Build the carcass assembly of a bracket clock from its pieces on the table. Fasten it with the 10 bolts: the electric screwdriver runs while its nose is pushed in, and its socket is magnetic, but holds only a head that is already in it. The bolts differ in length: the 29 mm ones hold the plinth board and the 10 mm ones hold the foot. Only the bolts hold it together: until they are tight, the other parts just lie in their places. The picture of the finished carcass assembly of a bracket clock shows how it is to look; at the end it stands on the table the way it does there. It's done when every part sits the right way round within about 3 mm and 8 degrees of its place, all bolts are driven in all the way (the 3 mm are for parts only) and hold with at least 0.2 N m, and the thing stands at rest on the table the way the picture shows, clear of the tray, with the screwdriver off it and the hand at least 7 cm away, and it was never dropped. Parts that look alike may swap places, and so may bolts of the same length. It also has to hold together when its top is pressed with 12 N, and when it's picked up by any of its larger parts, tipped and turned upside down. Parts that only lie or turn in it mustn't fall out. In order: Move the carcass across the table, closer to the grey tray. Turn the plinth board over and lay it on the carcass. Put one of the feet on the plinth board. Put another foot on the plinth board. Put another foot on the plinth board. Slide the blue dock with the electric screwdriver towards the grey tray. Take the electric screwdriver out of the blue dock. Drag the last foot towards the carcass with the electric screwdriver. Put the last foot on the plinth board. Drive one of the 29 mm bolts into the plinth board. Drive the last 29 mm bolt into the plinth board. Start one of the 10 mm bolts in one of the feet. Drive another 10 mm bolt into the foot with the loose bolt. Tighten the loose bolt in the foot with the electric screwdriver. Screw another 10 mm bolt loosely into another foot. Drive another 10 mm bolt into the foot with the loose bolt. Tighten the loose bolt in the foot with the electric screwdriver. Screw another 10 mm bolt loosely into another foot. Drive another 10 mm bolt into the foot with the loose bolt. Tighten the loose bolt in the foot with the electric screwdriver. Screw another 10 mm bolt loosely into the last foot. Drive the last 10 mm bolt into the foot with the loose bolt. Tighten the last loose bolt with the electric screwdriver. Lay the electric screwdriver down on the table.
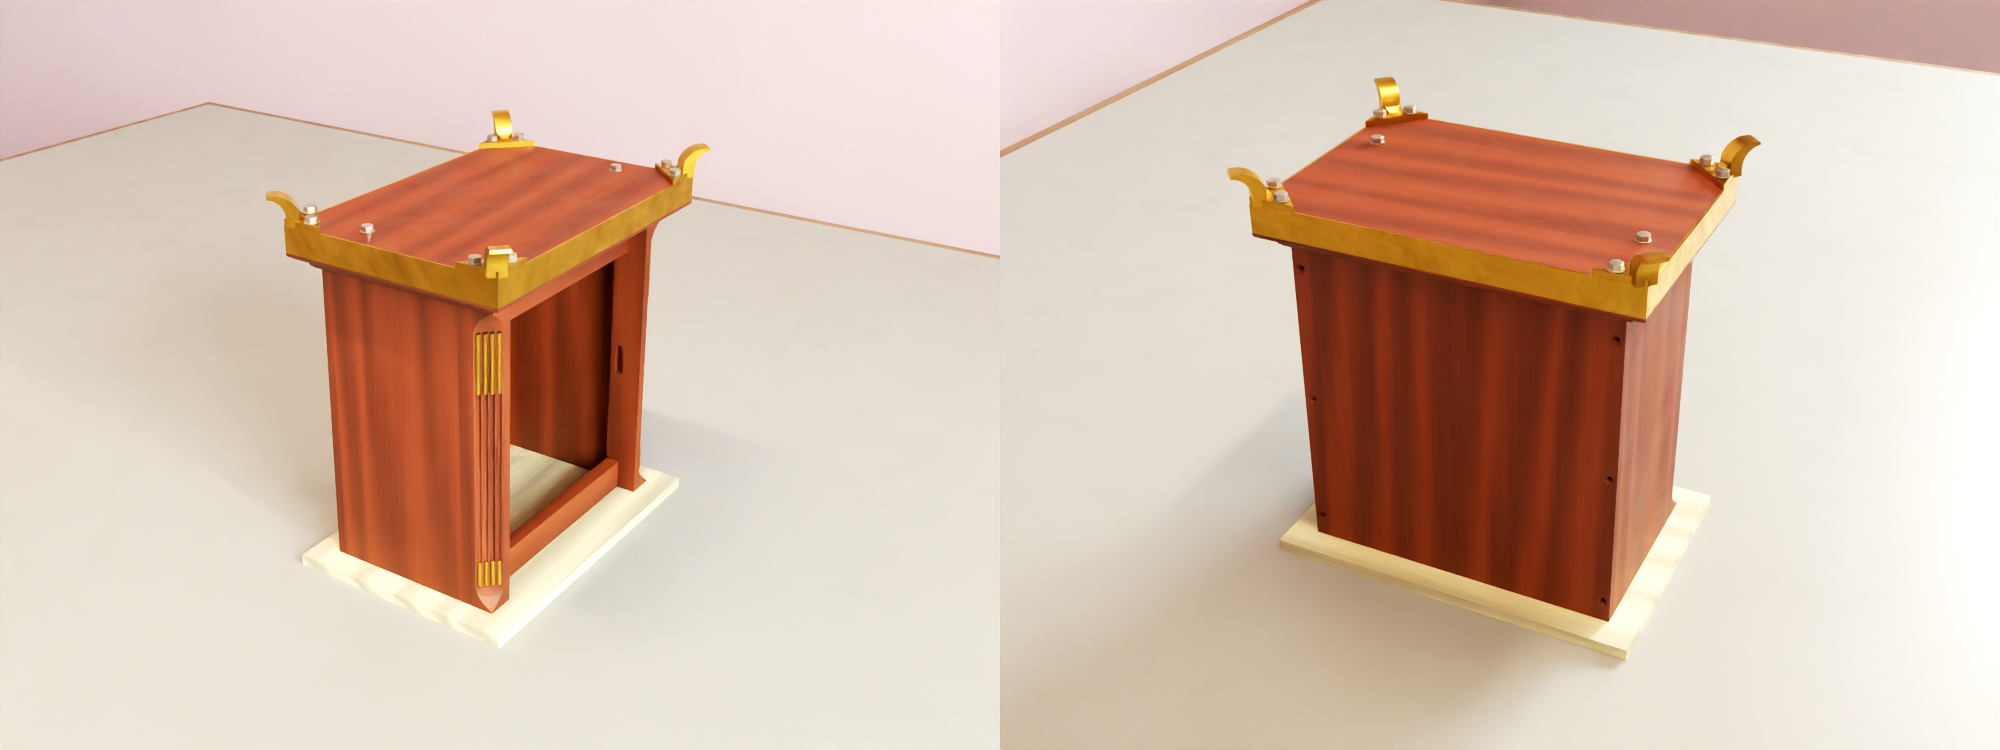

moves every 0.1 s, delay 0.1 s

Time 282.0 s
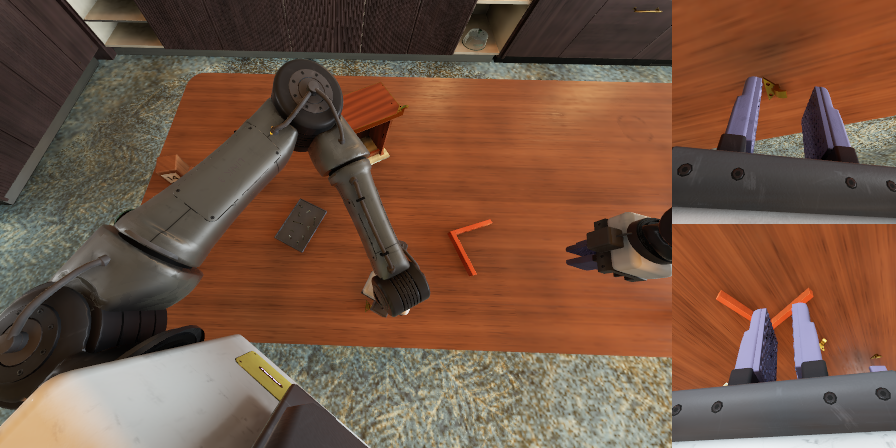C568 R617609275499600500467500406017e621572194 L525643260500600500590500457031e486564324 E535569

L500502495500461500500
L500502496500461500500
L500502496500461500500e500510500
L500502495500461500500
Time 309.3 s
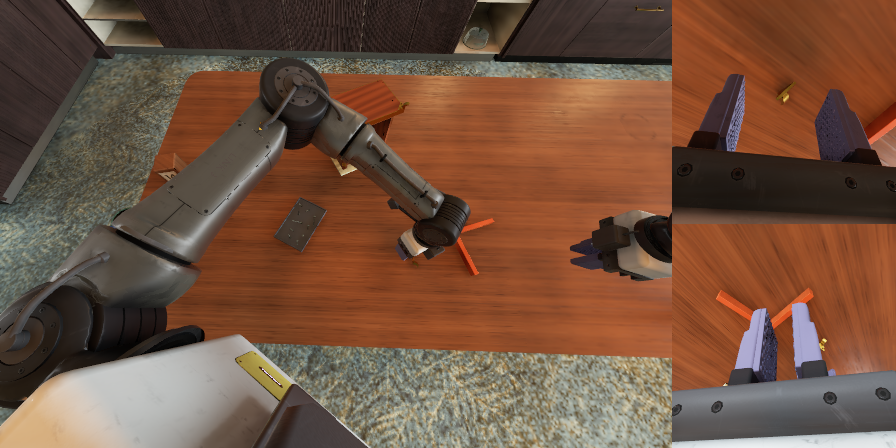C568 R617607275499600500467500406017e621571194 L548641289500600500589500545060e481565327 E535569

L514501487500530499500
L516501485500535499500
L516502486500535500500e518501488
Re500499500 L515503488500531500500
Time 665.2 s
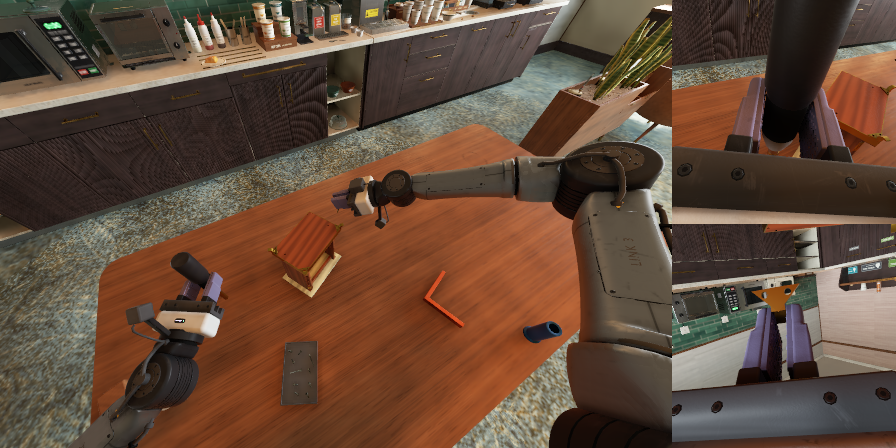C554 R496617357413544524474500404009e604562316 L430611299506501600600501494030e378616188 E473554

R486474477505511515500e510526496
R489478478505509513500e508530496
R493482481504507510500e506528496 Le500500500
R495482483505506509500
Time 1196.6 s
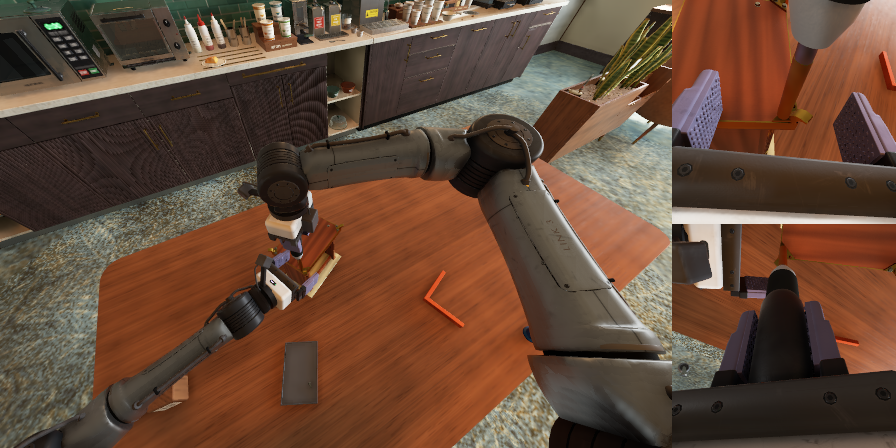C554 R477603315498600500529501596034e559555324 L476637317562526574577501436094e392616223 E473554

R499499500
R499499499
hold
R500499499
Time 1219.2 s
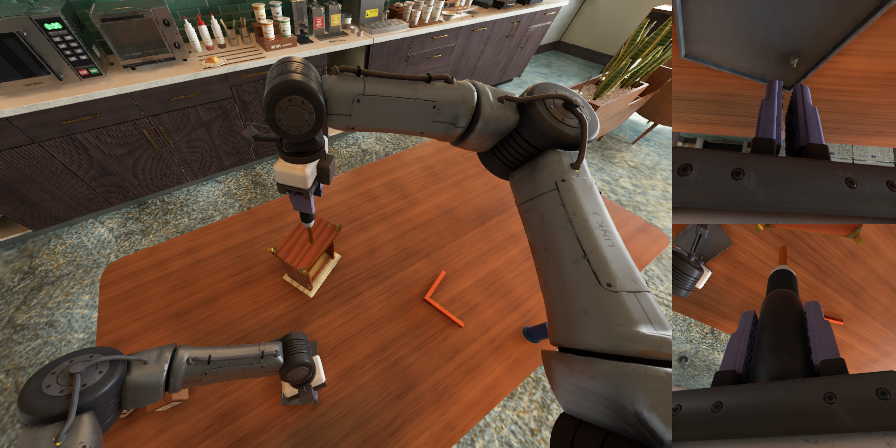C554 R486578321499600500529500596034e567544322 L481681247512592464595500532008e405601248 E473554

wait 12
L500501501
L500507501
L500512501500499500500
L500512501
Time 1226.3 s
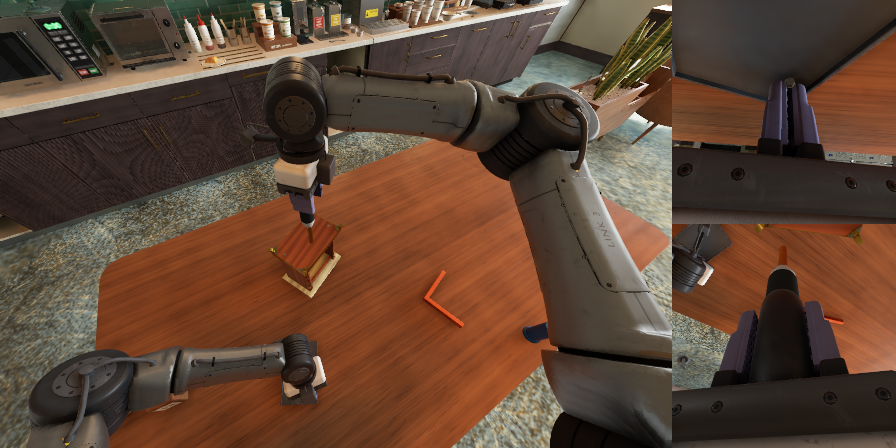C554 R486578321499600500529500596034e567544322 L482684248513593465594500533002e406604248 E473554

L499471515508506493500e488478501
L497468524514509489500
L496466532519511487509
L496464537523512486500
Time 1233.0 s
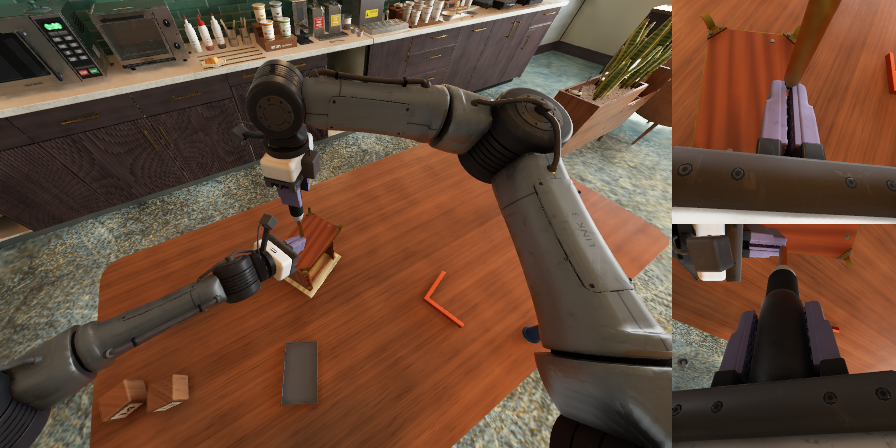C554 R479581328499600500529500596034e560546323 L476624327558541570577500436002e391585241 E473554

R500502500
R500502500
R500503500
R500503500 L500498501502500499500
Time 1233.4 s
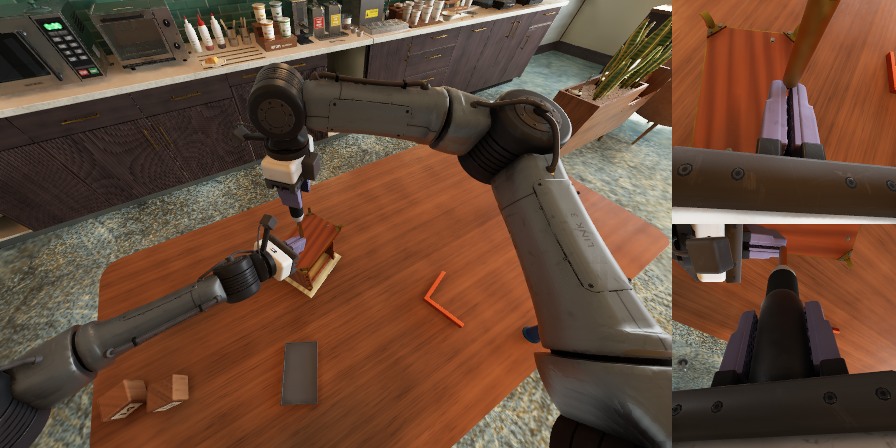C554 R479582328499600500529500596034e560546323 L476624327558542570577500436002e391585241 E473554

R500503500 L501497501505500496500
R500503500 L501498502509500493500
R500504500 L501498502511500491500
R499505500 L501498502511500491509
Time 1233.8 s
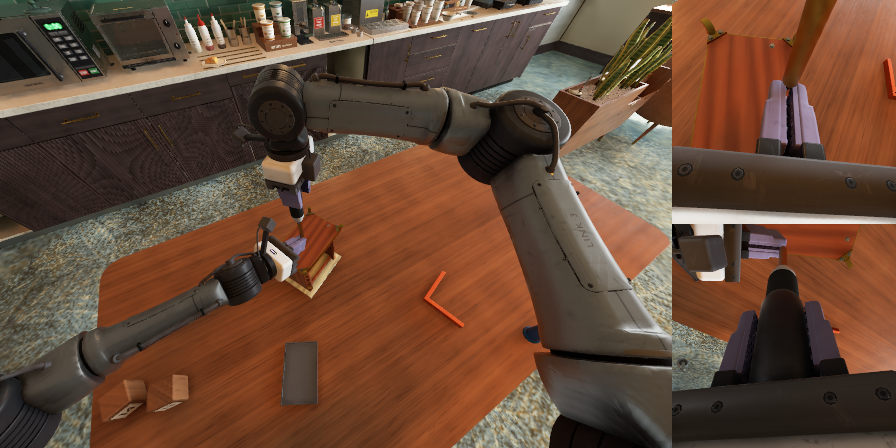C554 R479582328499600500529500596034e560546323 L476624328560535572577500436003e391592239 E473554

R499505500 L501498502511500491500
R499505500 L502498502511500491500
L502498502511500491500
R500504499 L502497501510500491500
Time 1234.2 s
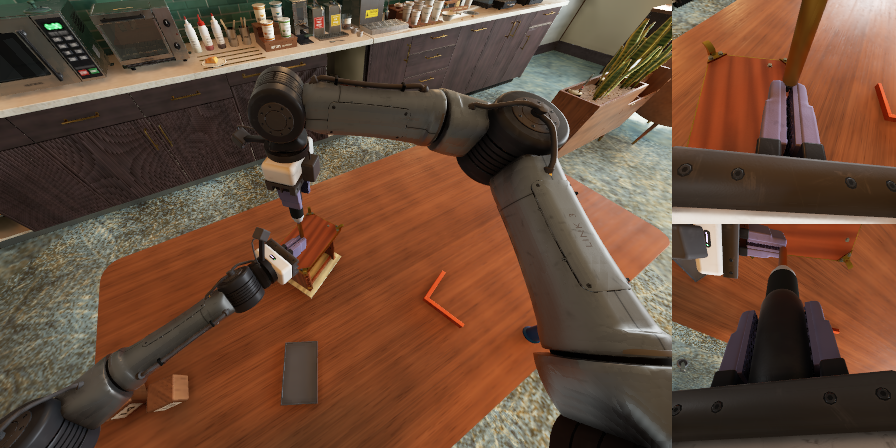C554 R479583328499600500529500596034e560547323 L477625329563516576577501436003e394609233 E473554

hold
L500498500503500498500
L500498501
R500503500
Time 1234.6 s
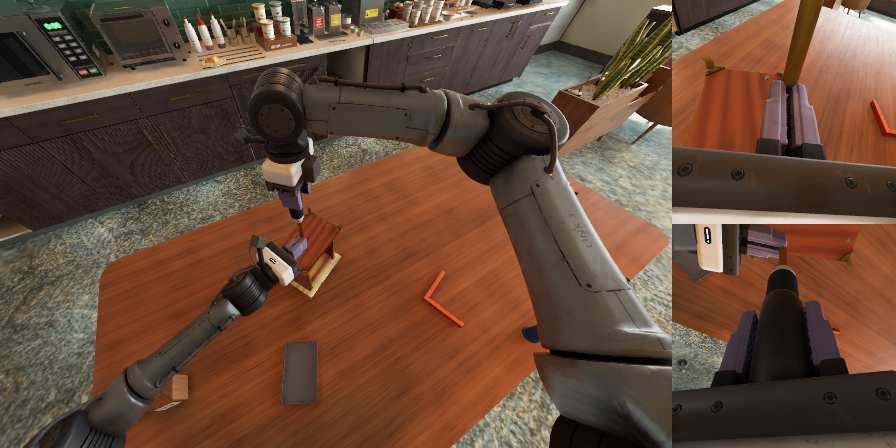C554 R479583328499600500529500596034e560547323 L477625329564505577577500436003e397618229 E473554

R500500500
R500498500
hold
hold
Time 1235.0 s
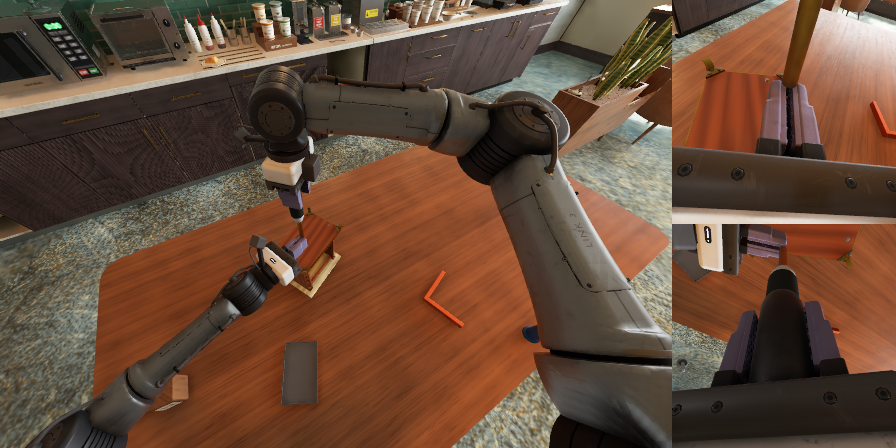C554 R479583328499600500529500596034e560547323 L477624329564504577577501436003e398619229 E473554

R500500500 L500500500
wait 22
L500500500500500500517
hold
hold
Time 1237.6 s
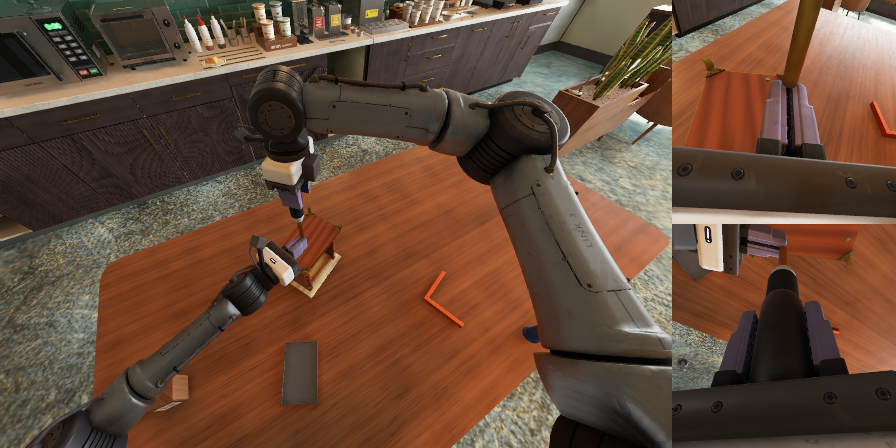C554 R479583328499600500529500596034e560547323 L477624329564504577577501436003e398619229 E473554

hold
hold
hold
R500499499 L496499496500500500540
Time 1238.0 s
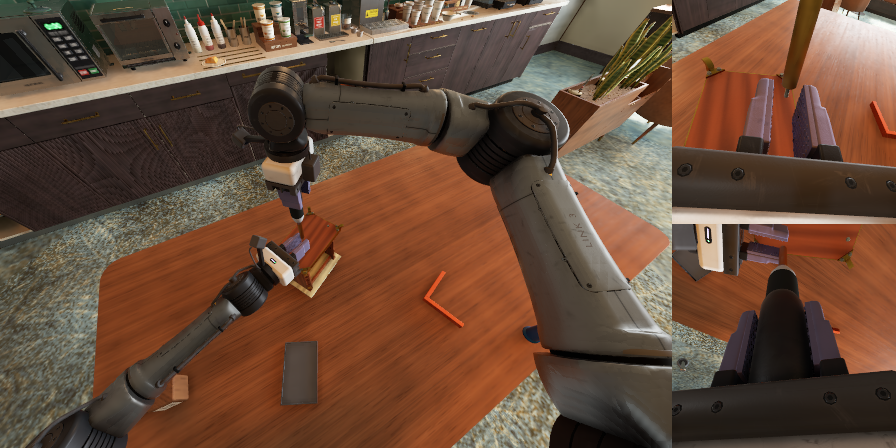C554 R479583328499600500529500596034e560547323 L477624329564504577577501436020e398619229 E473554

R500500496 L490497487499500500540
R500506490 L490497480495500504540
R501516483 L498500476488500510540e476465501
R503523478 L503510479486500512540
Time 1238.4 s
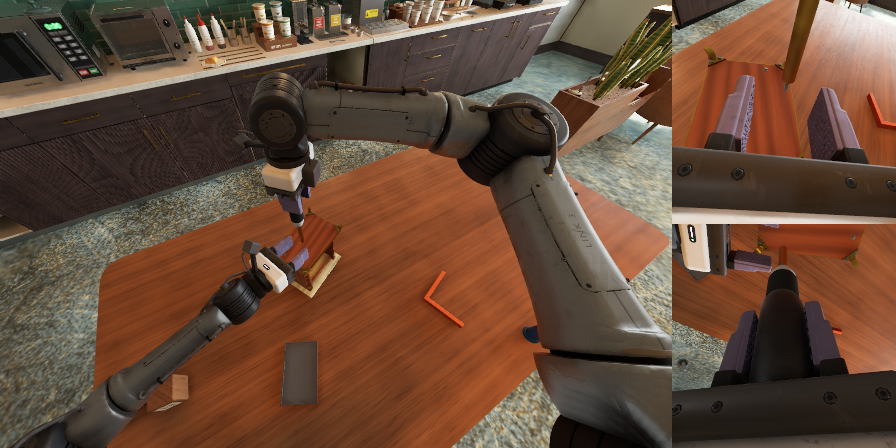C554 R479585325499600500529500596034e561547323 L474623323564511576577500436051e393616226 E473554

R504526477e504509502 L504526484490500508539
R504525481 L503532490495500504500
R503521490 L502526495
R501513497 L500516500
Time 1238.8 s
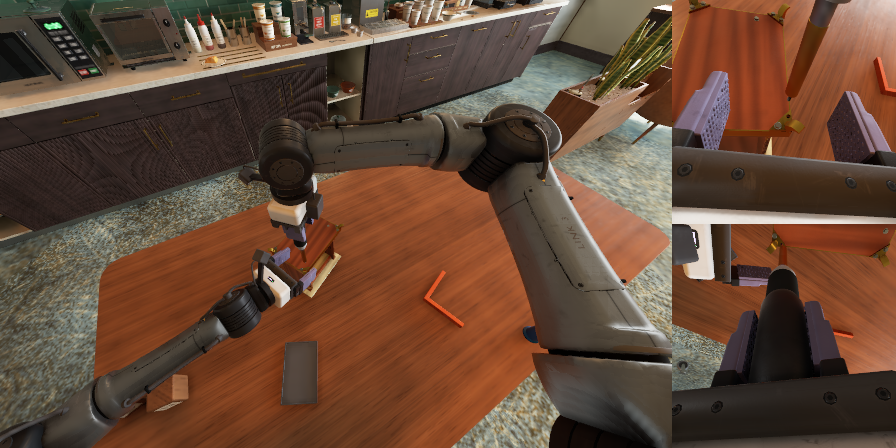C554 R480596316499600500529500596034e562551324 L476633317562527574577500436087e389609226 E473554

L499510502
L500506501
R500499500
hold
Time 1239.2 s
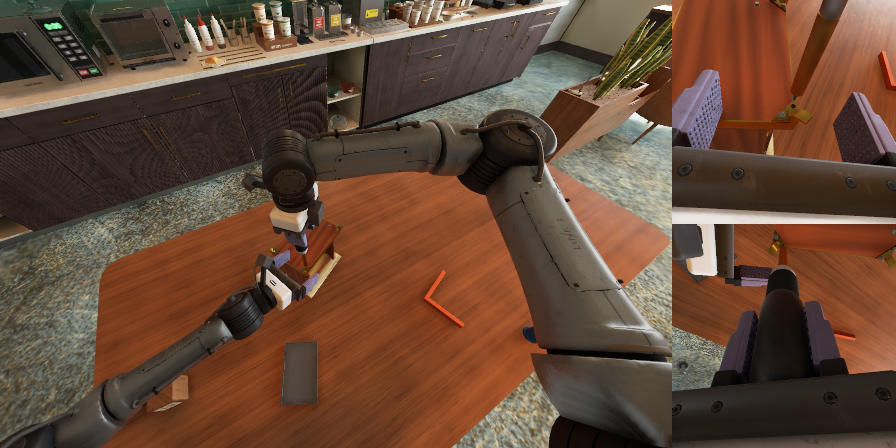C554 R481598316499600500529500596034e562553324 L476637317562526574577501436094e390612225 E473554

hold
hold
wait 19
R500502500
R501507499
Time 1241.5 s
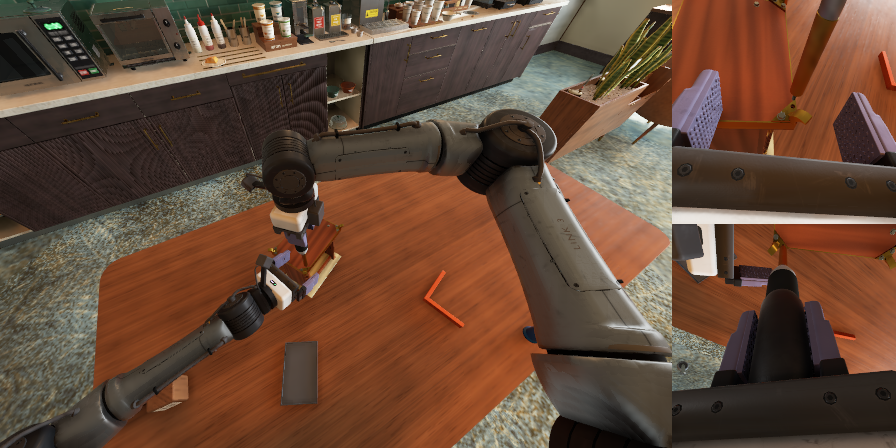C554 R481598316499600500529500596034e562553324 L476637317562526574577501436094e390613225 E473554

R501508499
R500506499
R500504500
R500503500
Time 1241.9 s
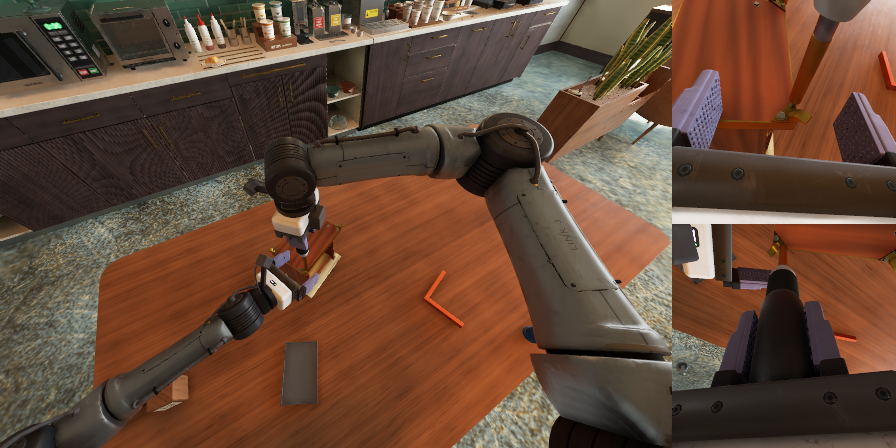C554 R481601316499600500529500596034e562555325 L476637317562526574577501436094e390613225 E473554

R500502500
R500501500
R500501500
hold
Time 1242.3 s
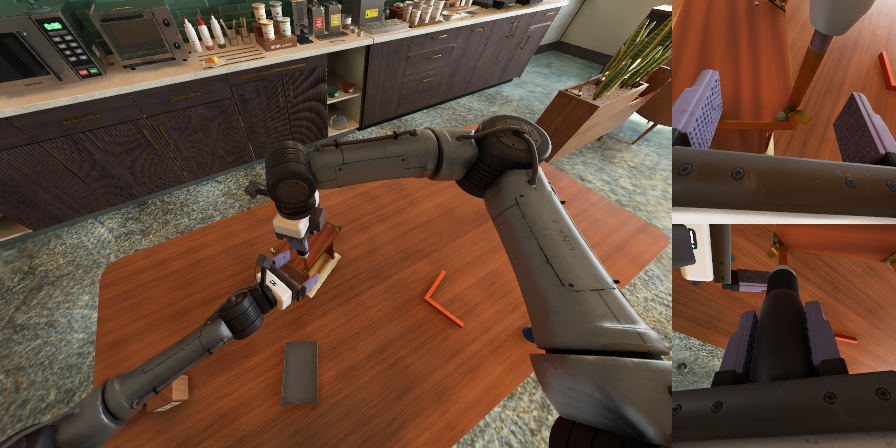C554 R481603316499600500529500596034e562556325 L476637317562526574577501436094e390613225 E473554

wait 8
R500501500
R500502500
R500504500
R500505500
R500505500
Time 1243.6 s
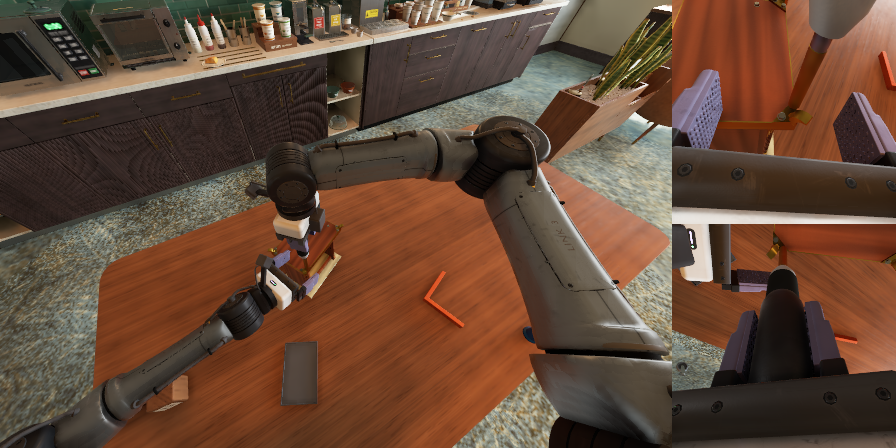C554 R481603316499600500529500596034e562556325 L476637317562526574577501436094e390613225 E473554

hold
R500504500
hold
R500504499
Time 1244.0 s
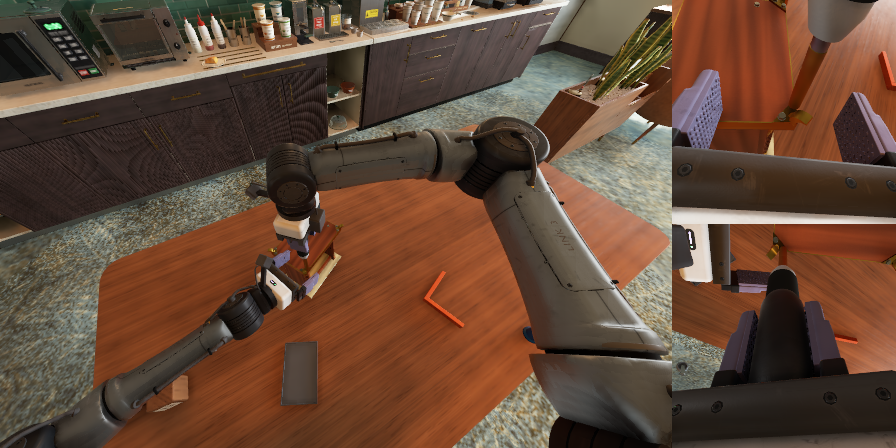C554 R481604316499600500529501596034e562556325 L476637317562526574577501436094e390613225 E473554

hold
hold
R500504500
hold
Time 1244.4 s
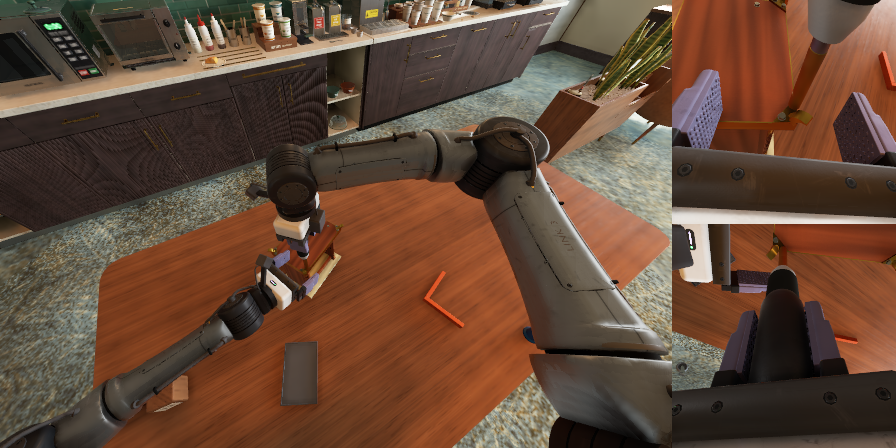C554 R481604316499600500529500596034e562556325 L476637317562526574577501436094e390613225 E473554

hold
hold
R500504499
hold
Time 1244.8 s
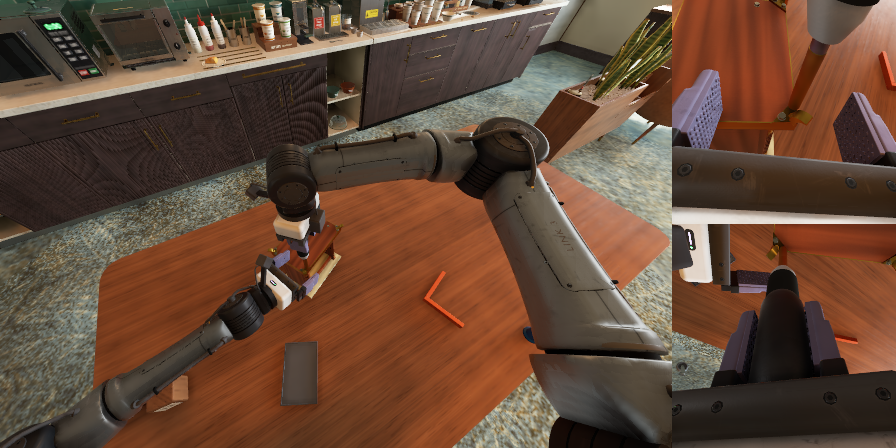C554 R481604316499600500529501596034e562557325 L476637317562526574577501436094e390613225 E473554

hold
R500504500
hold
hold
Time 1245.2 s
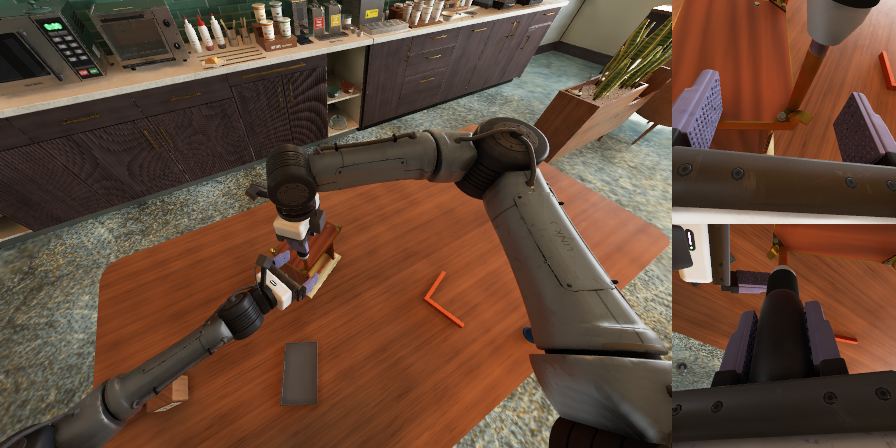C554 R481604316499600500529500596034e562557325 L476637317562526574577501436094e390613225 E473554

hold
hold
hold
R500504500
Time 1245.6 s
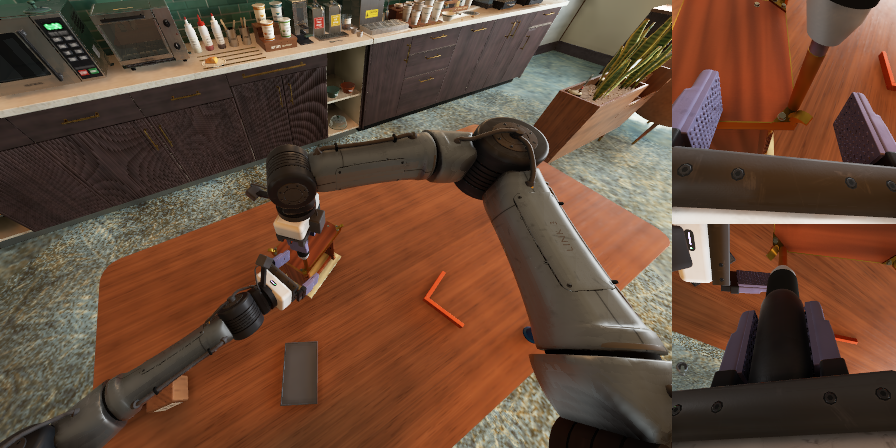C554 R481604316499600500529500596034e562557325 L476637317562526574577501436094e390613225 E473554

hold
hold
R500504500
hold
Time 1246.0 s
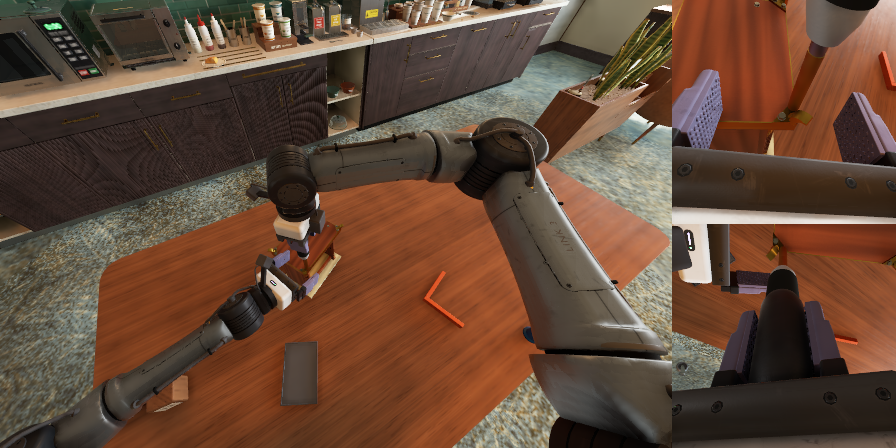C554 R481604316499600500529501596034e562557325 L476637317562526574577501436094e390613225 E473554

hold
R500504499
hold
hold
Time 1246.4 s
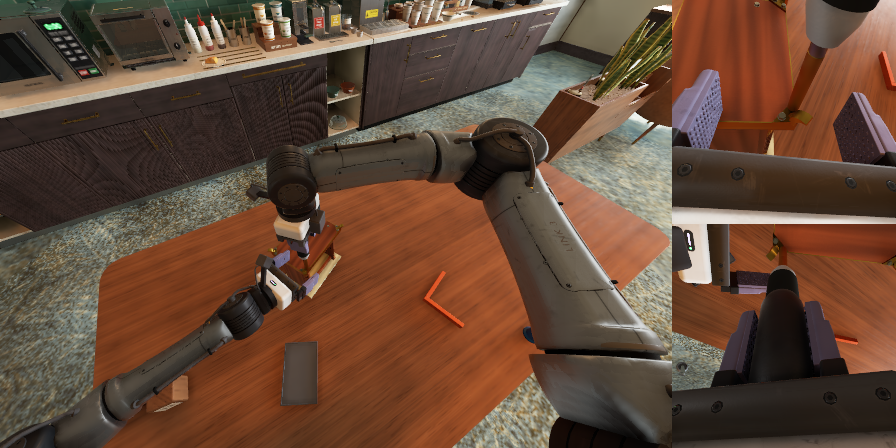C554 R481604316499600500529500596034e562557325 L476637317562526574577501436094e390613225 E473554

R500504500
hold
hold
hold
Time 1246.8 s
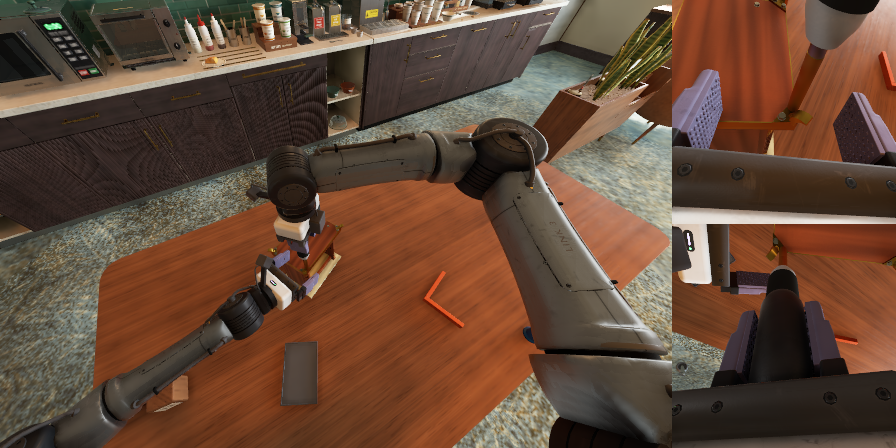C554 R481605316499600500529500596034e562557325 L476637317562526574577501436094e390613225 E473554

hold
R500504500
hold
hold
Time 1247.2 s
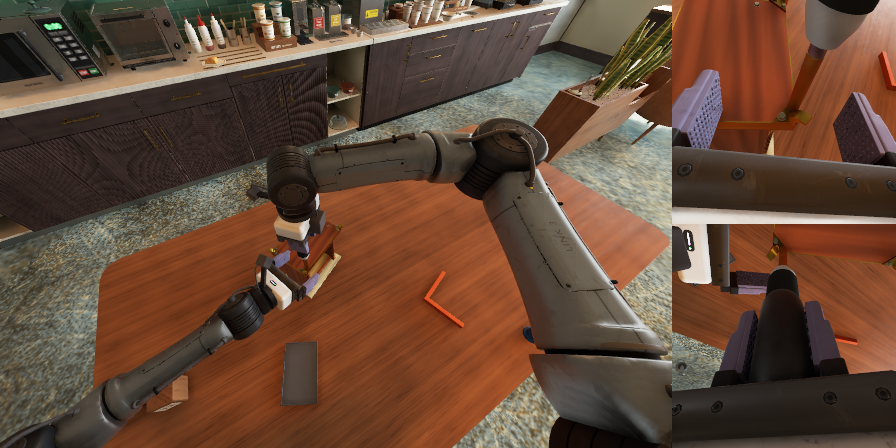C554 R481605316499600500529501596034e562557325 L476637317562526574577501436094e390613225 E473554

hold
hold
hold
hold
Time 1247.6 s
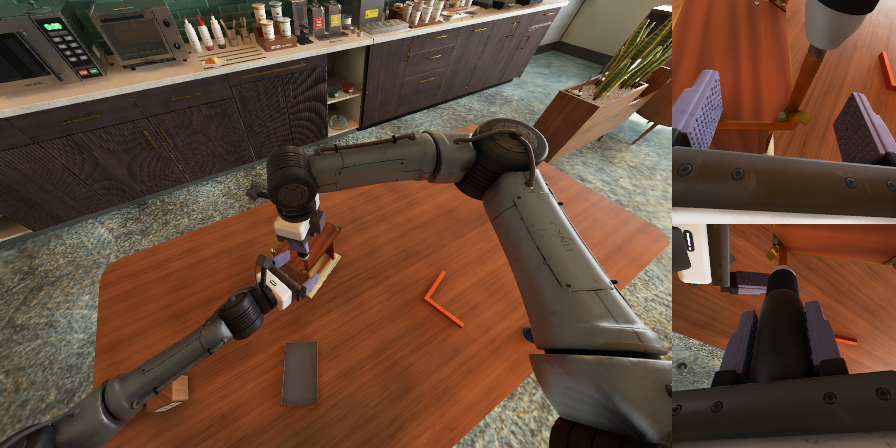C554 R481605316499600500529501596034e562557325 L476637317562526574577501436094e390613225 E473554

hold
hold
hold
R500502499
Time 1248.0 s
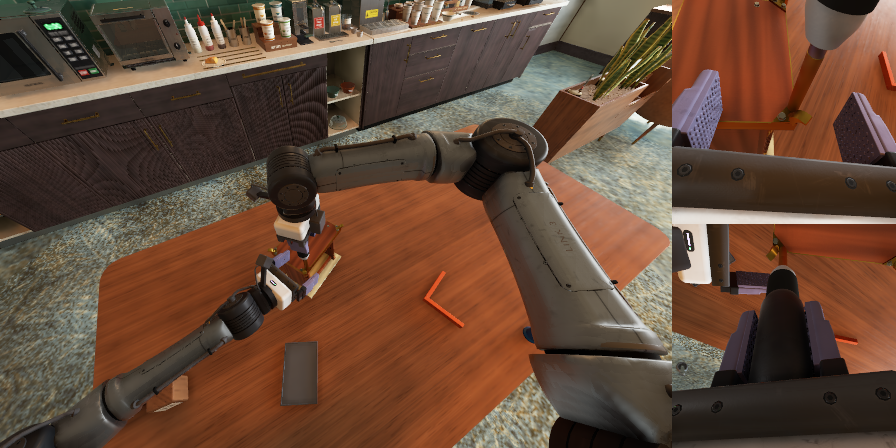C554 R481605316499600500529501596034e562557325 L476637317562526574577501436094e390613225 E473554

R500499499
R500495500
R500493500
R498489500
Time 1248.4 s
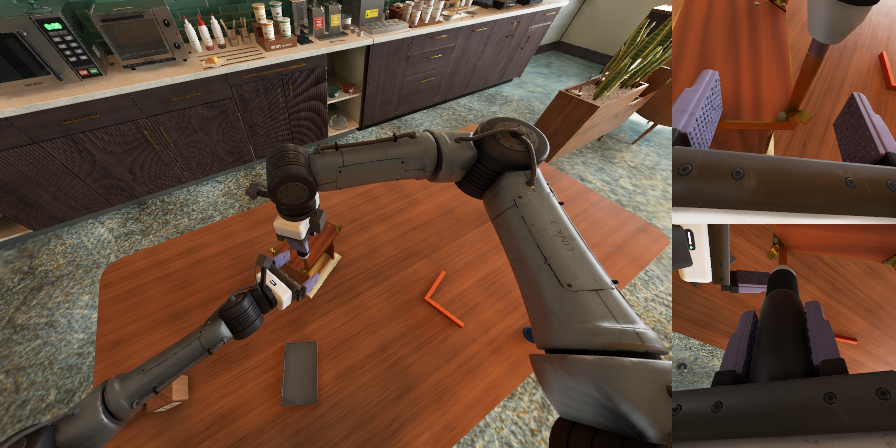C554 R481604316499600500529500596034e562557325 L476637317562526574577501436094e390613225 E473554

R496488499e496490498
R493492498
R490496498
R491498498
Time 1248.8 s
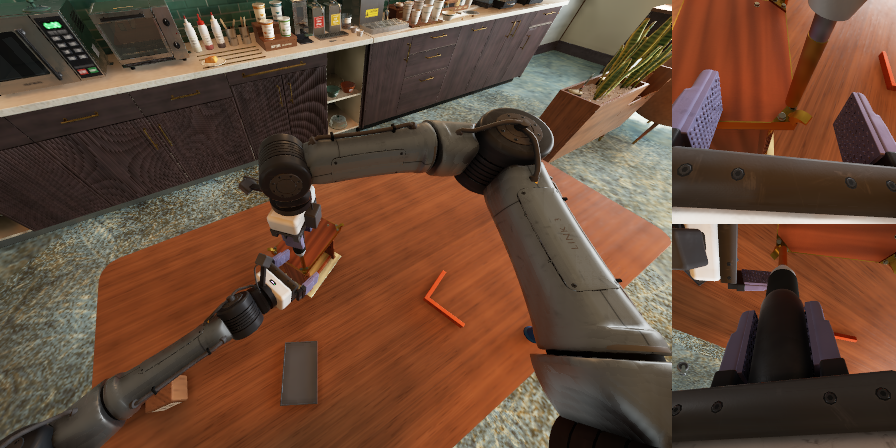C554 R479599315499600500529500596034e561553324 L476636317562526574577501436094e390612225 E473554

hold
hold
hold
hold
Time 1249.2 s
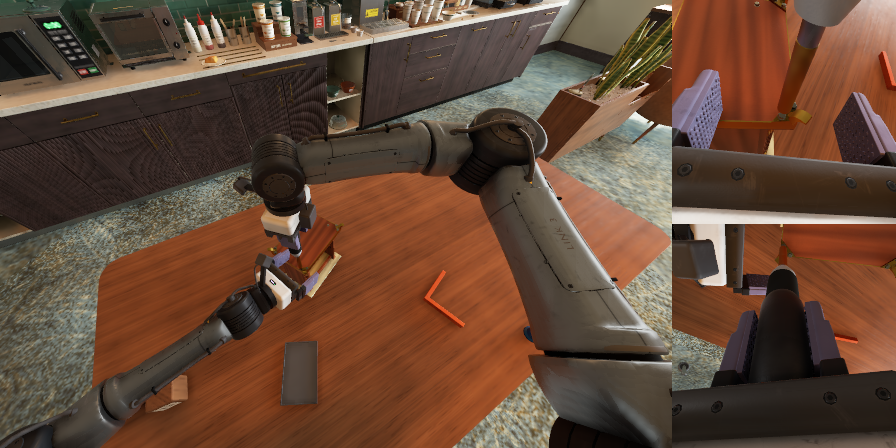C554 R477599315499600500529500596034e558553324 L476636317562526574577501436094e390612225 E473554

hold
hold
hold
hold
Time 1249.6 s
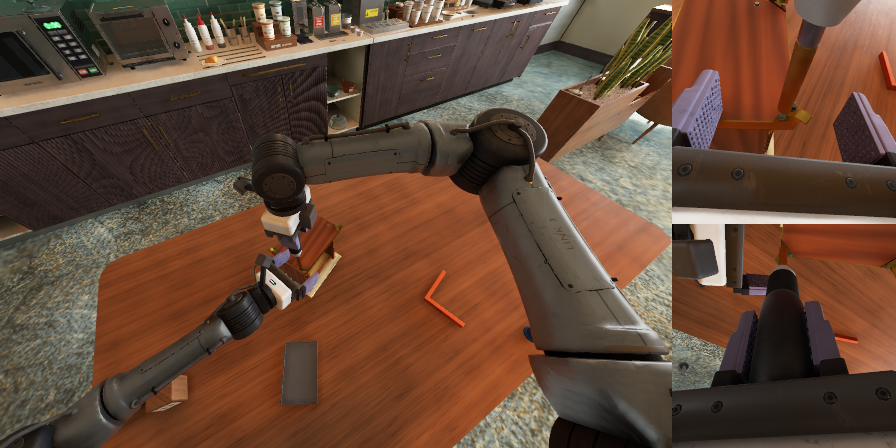C554 R477599315499600500529500596034e559553324 L476636317562526574577501436094e390612225 E473554

hold
hold
hold
hold
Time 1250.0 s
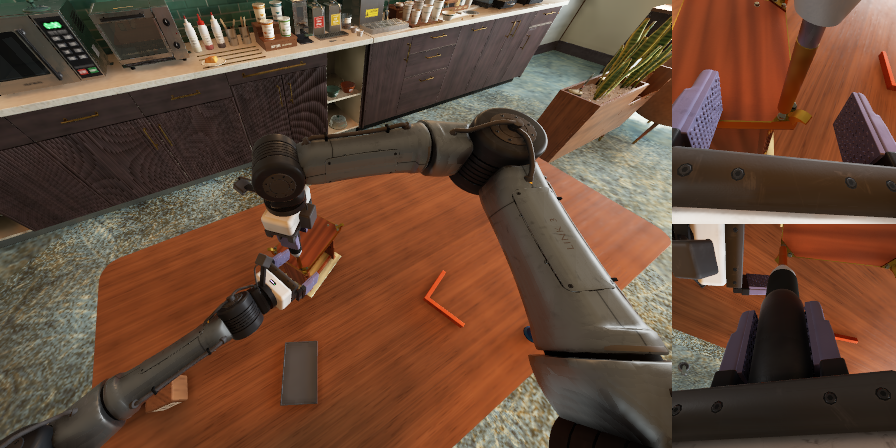C554 R477599315499600500529500596034e559553324 L476636317562526574577501436094e390612225 E473554

hold
hold
hold
hold
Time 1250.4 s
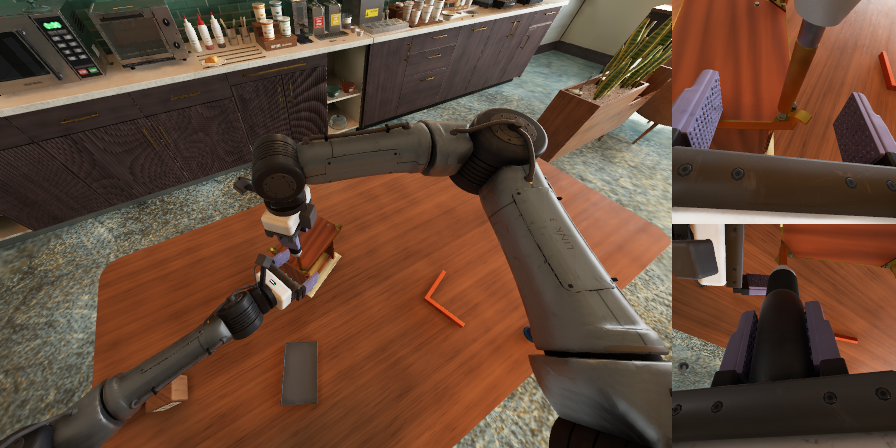C554 R477599315499600500529500596034e559553324 L476636317562526574577501436094e390612225 E473554

hold
hold
hold
R500501500
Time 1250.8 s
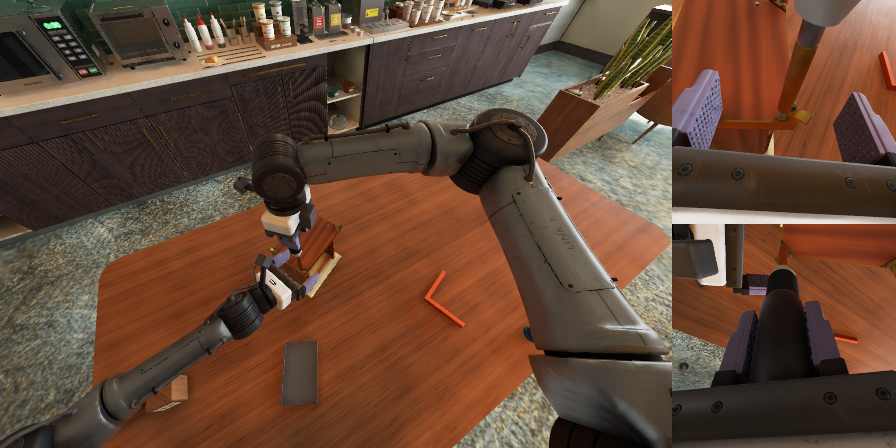C554 R477599315499600500529500596034e559553324 L476636317562526574577501436094e390612225 E473554

R500504500
R500506500
R500504500
R500503500
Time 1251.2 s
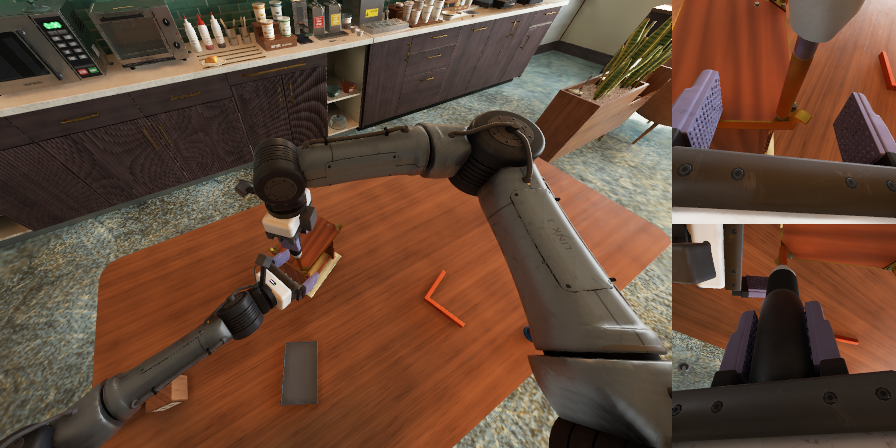C554 R477601315499600500529500596034e559554324 L476636317562526574577501436094e390612225 E473554

R500502500
R500502500
hold
hold
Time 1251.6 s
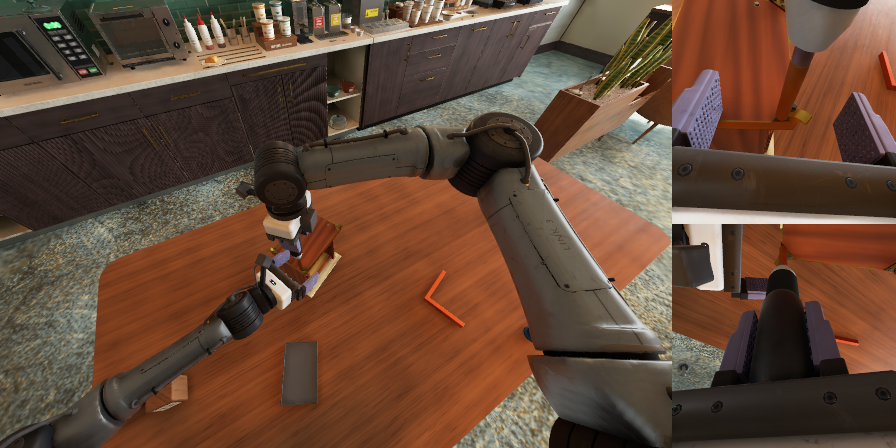C554 R477602315499600500529500596034e559555324 L476636317562526574577501436094e390612225 E473554

hold
hold
hold
hold
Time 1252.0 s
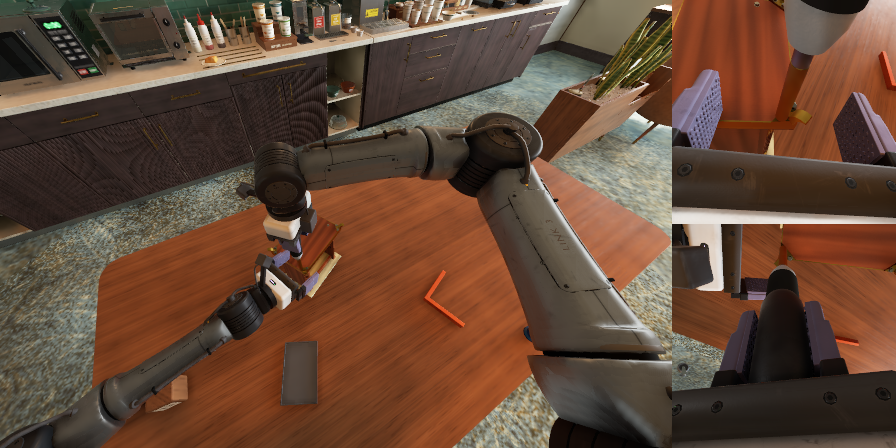C554 R477602315499600500529500596034e558555324 L476636317562526574577501436094e390612225 E473554

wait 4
R500500500
R500501500
R500502500
R500504500
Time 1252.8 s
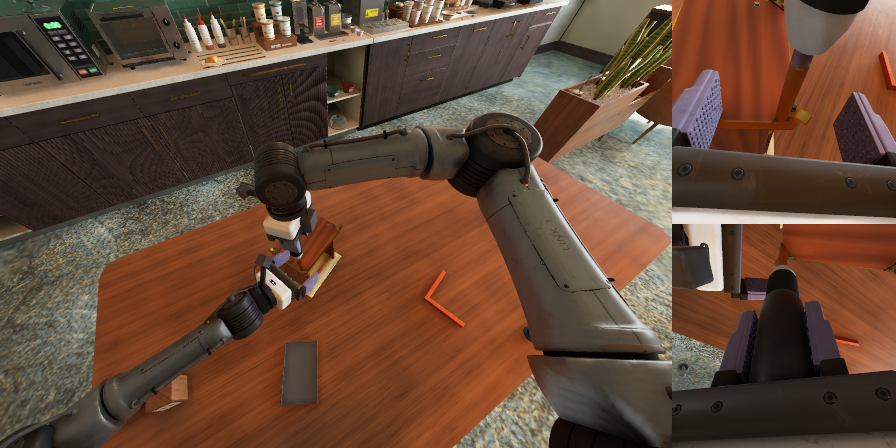C554 R477602315499600500529500596034e558555324 L476636317562526574577501436094e390612225 E473554

R500505500
R500505500
R500505500
hold
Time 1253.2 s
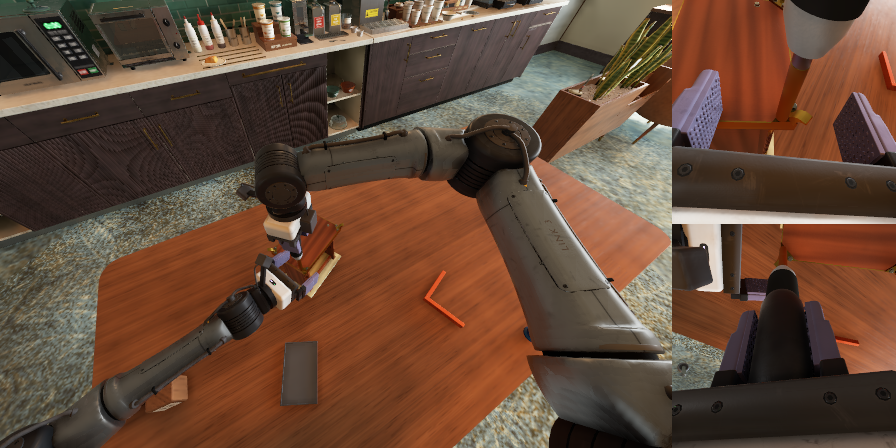C554 R477603315499600500529500596034e558555324 L476636317562526574577501436094e390612225 E473554

hold
hold
hold
hold
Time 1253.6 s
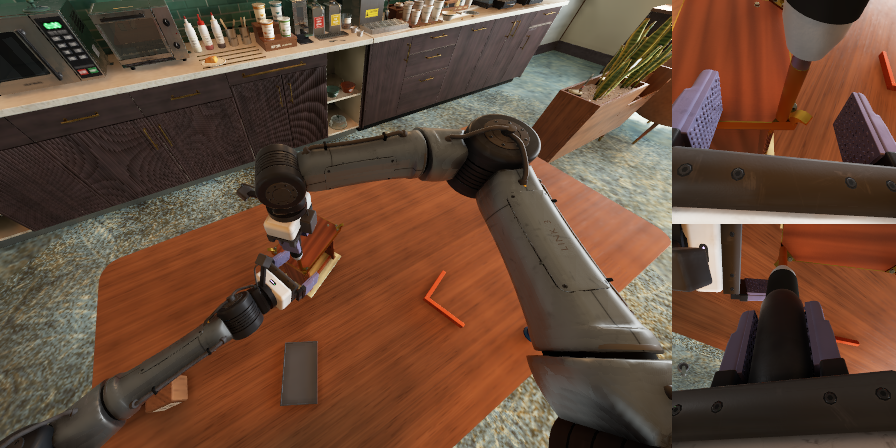C554 R477603315499600500529501596034e558555324 L476636317562526574577501436094e390612225 E473554

R500504500
hold
hold
R500504499
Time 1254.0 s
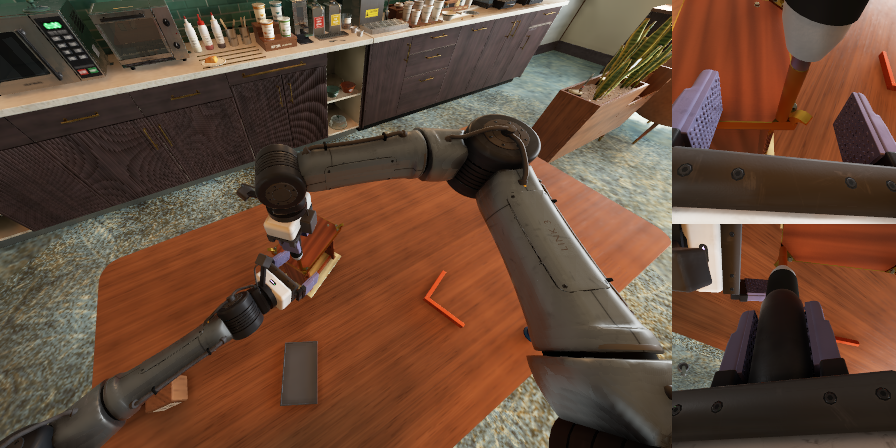C554 R477603315499600500529501596034e558555324 L476636317562526574577501436094e390612225 E473554

hold
R500505500
hold
hold
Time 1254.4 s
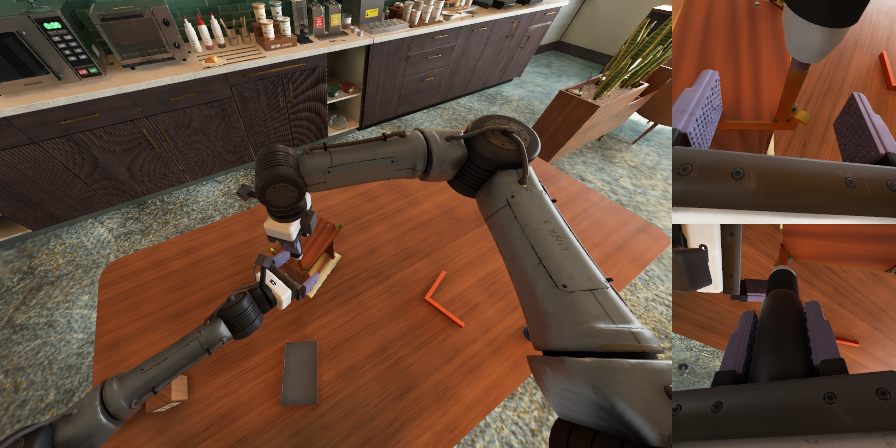C554 R477604315499600500529500596034e558556324 L476636317562526574577501436094e390612225 E473554

hold
hold
hold
hold
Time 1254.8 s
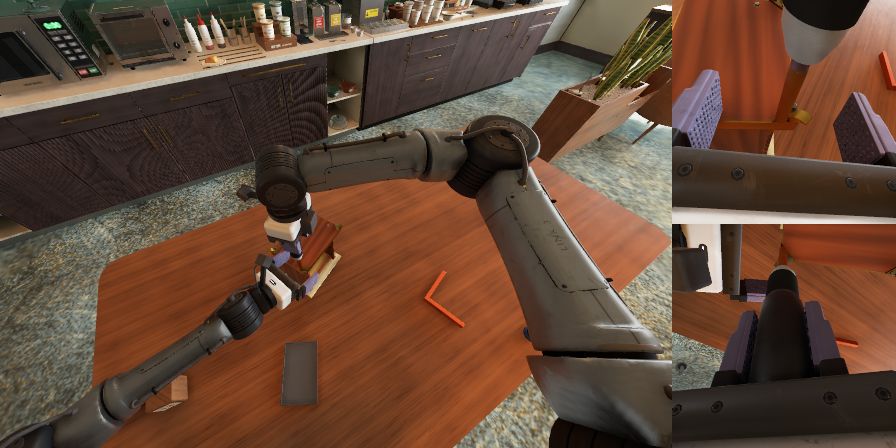C554 R477604315499600500528500596034e558556324 L476636317562526574577501436094e390612225 E473554

hold
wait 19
R500505500
hold
hold
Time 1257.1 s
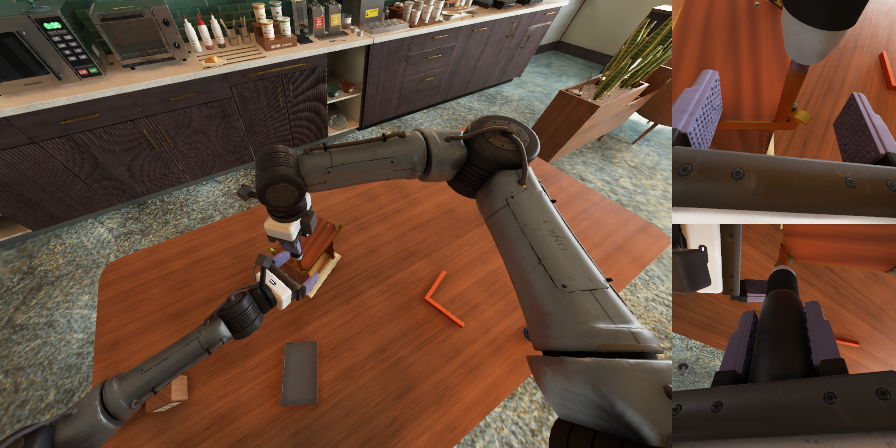C554 R477604315499600500529501596034e558556324 L476636317562526574577501436094e390612225 E473554

hold
hold
hold
hold
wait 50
